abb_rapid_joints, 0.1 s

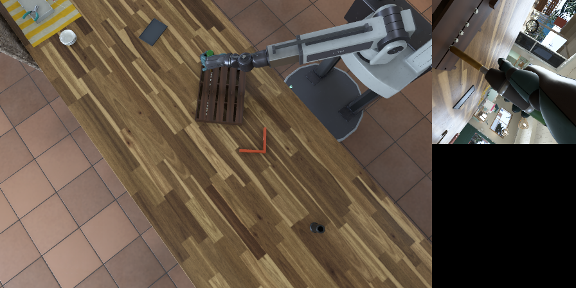R joints 32 75 109 -84 -22 3, 624 -496 166, -6 -97 -25, 99 -3 -14, 0, tips 65 96 78, 21 46 89, 5 36 83, -11 36 79, -28 42 75. Torso joints 663. Base. Camera 1005 122 1434, -11 -17 -98, -79 61 -2
MoveAbsJ [32.3,74.5,109.3,-84.0,-22.3,2.6], vmax, fine, tool0;
g_MoveTo 0.0;
Set_thumb [64.6,96.4,78.4];
Set_index [21.5,46.1,88.8];
Set_middle [5.3,36.3,83.2];
Set_ring [-10.5,35.7,78.9];
Set_little [-28.4,42.5,74.8];
Set_torso [663.3];
Set_base [0.0,0.0,0.0];

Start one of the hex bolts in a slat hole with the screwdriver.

MoveAbsJ [32.3,74.4,109.6,-83.9,-22.2,2.7], vmax, fine, tool0;
Set_thumb [64.9,95.5,79.4];
Set_index [21.5,43.6,83.1];
Set_middle [5.2,36.0,77.4];
Set_ring [-10.6,35.1,73.2];
Set_little [-28.4,42.1,73.5];
